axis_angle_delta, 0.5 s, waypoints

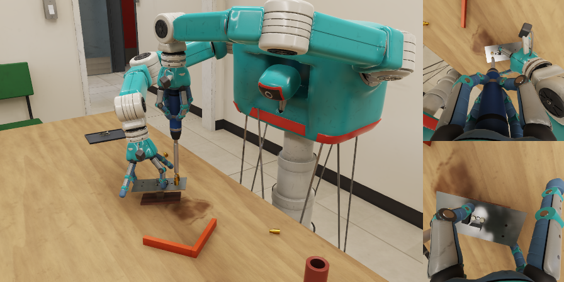R 490 -100 811, -8 22 -97, 32 -92 -23, 86, tips 0 -49 123, 96 0 109, 0 50 124, -96 0 109. L 426 -62 1005, 0 -1 -100, 100 0 0, 19, tips 0 15 121, 18 0 122, 0 -18 122, -16 0 122. Base. Camera 912 726 1315, -56 -73 -38, -79 61 1

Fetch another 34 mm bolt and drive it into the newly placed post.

right position: 0.0 0.0 0.0; rotation: -0.77 -0.56 0.30 0.2; gripper: 8.4; thumb: 0.0 0.1 0.0; index: 0.0 0.0 0.0; middle: 0.0 -0.1 0.0; ring: 0.0 0.0 0.0
left position: 0.0 0.0 0.3; rotation: 0.31 -0.95 0.00 0.4; gripper: 0.4; thumb: 0.0 -2.7 -2.0; index: -3.8 0.0 -3.3; middle: 0.0 3.8 -3.3; ring: 3.8 0.0 -3.5
base: 0.0 0.0 0.0
